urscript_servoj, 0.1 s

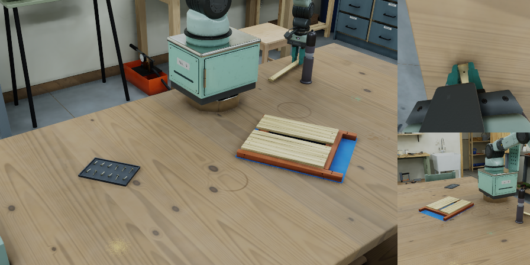R joints -89 65 13 85 -23 31 7, -70 508 19, 0 1 -100, 95 30 0, 21. Camera 1258 -960 778, -71 50 -50, 58 82 0
servoj([-1.5524, 1.1410, 0.2277, 1.4883, -0.4036, 0.5488, 0.1192])
rq_move(197)

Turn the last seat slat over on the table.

servoj([-1.5338, 1.0463, 0.2313, 1.6020, -0.4176, 0.4481, 0.1187])
rq_move(201)
